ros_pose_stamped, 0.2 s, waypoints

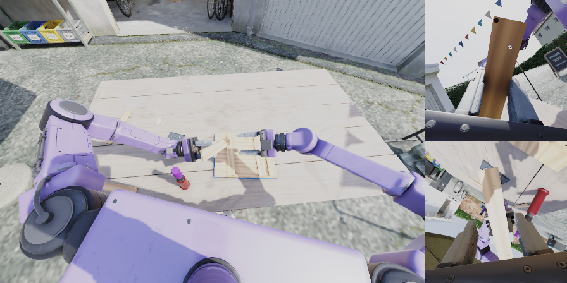R 411 -37 975, 0 91 -42, -71 -30 -64, 58. L 354 73 989, -1 -91 42, -71 -29 -64, 37. Base. Camera 116 15 1466, 49 11 -86, 22 -97 0
right_pose: {position: {x: 0.4114, y: -0.0371, z: 0.9753}, orientation: {x: -0.779, y: 0.323, z: 0.208, w: 0.495}}
right_gripper: {position: 0.0580}
left_pose: {position: {x: 0.3543, y: 0.0727, z: 0.9886}, orientation: {x: 0.202, y: -0.499, z: 0.777, w: 0.327}}
left_gripper: {position: 0.0370}
base: {forward: 0.0000, left: 0.0000, turn_left: 0.000}

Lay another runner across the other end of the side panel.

right_pose: {position: {x: 0.4099, y: -0.0303, z: 0.9737}, orientation: {x: -0.779, y: 0.323, z: 0.208, w: 0.495}}
left_pose: {position: {x: 0.3543, y: 0.0726, z: 0.9887}, orientation: {x: 0.202, y: -0.499, z: 0.777, w: 0.327}}
left_gripper: {position: 0.0270}
